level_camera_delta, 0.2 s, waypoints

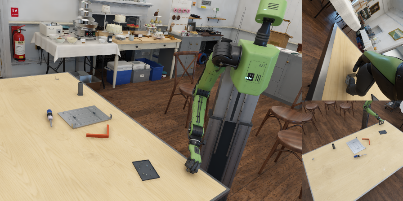R 335 888 1153, -37 90 -23, 26 -14 -95, 11, tips 17 28 106, 18 63 107, 6 44 74, -10 40 66. Base. Camera 1657, 6 40 91, 99 -15 0

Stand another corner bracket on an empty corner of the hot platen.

R500500500500500500496t501503500i501496500m500500500r500500500 B500500500
